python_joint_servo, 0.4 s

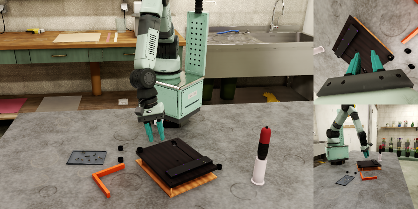R joints -29 39 -3 115 41 24 139, 386 226 151, -1 27 -96, 51 -83 -24, 32. Camera 1141 840 712, -71 -58 -40, -63 78 0
arm.servo_j([-0.502, 0.679, -0.044, 2.013, 0.719, 0.420, 2.418])
arm.gripper.move(0.032)

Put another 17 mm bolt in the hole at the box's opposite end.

arm.servo_j([0.061, 0.681, 0.390, 2.179, 1.089, 0.094, 2.047])
